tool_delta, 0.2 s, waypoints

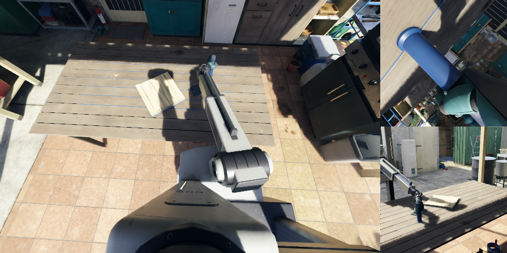R 233 762 855, 94 6 35, -35 21 91, 0, tips 35 65 102, 18 32 75, 5 29 74, -8 26 68, -20 27 69. Base. Camera 884, 0 93 36, 100 0 0

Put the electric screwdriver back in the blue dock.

R500500499500500500500t497478514i502515531m500510521r500503513l501501503 B500500500
